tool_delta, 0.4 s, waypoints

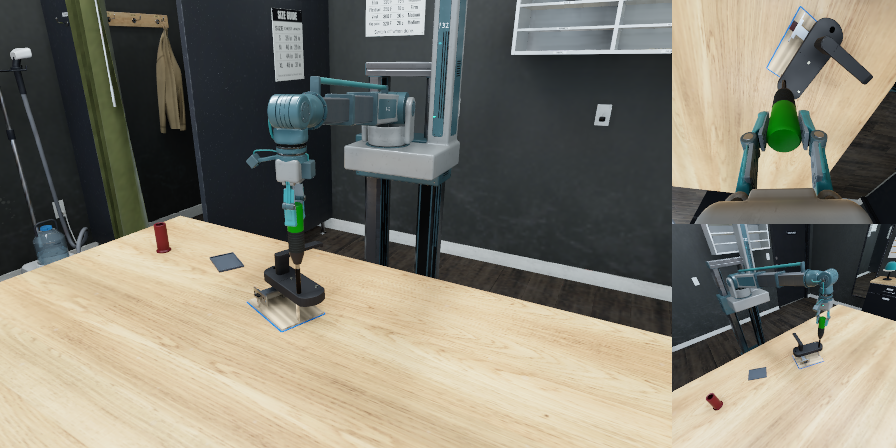R -97 344 961, 0 100 0, 29 0 96, 37. Base. Camera 1378, -1 35 93, 100 2 0

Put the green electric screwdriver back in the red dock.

R514507467500500500483 B500500500
